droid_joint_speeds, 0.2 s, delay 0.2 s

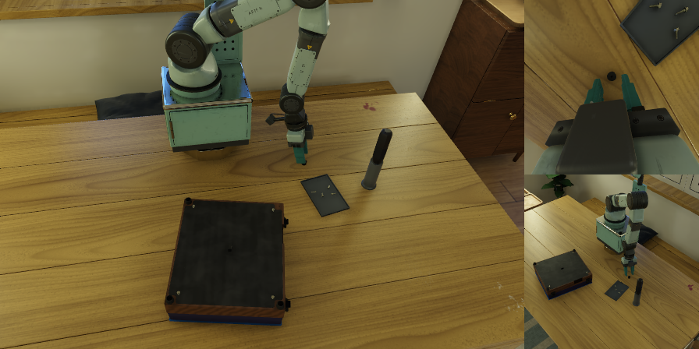R joints -67 51 -3 137 -7 -22 8, 151 287 38, 10 22 -97, 90 -43 0, 36. Camera 1063 -76 973, -66 17 -73, 20 98 5

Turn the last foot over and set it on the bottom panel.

[-0.01, 0.16, 0.00, -0.07, 0.03, -0.09, 0.00, 0.70]
